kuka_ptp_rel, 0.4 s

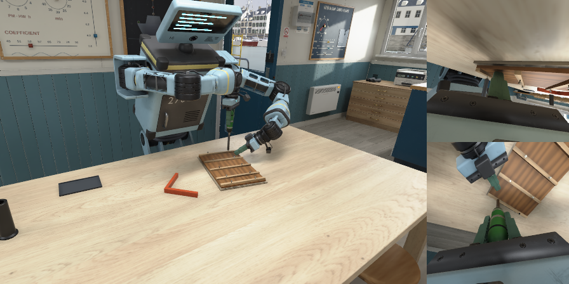R joints 116 -14 -90 100 -90 90 84, 277 150 940, 0 0 -100, 50 -87 0, 29. L joints 92 53 -99 104 -57 67 78, 325 167 790, -55 -55 -63, 71 -70 0, 0. Torso joints 416. Base. Camera 1241 -632 1321, -76 54 -37, 57 82 3

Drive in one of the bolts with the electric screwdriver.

R: PTP_REL {A1 0.01, A2 0.25, A3 -0.01, A4 0.54, A5 0.00, A6 -0.02, A7 0.30}
R: GRIP(0.2)
